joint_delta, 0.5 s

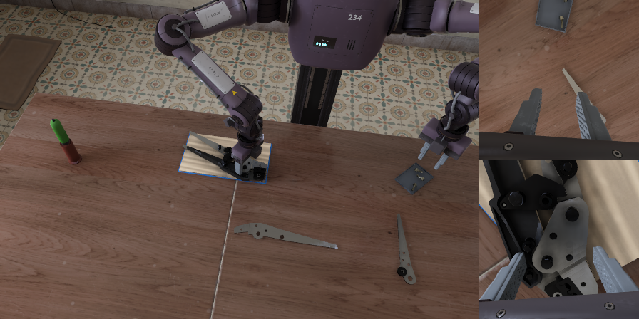R joints 93 54 -124 118 -61 -14 -89, 363 -228 42, 0 -1 -100, -86 51 -1, 76. L joints 132 60 -127 116 -82 18 105, 424 292 255, 0 0 -100, 59 81 0, 38. Torso joints 728. Base. Camera 1149 -153 1170, -58 -7 -81, -14 99 1

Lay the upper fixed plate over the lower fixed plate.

R532522516531463523513491 L501502500501500500500500 B500500500
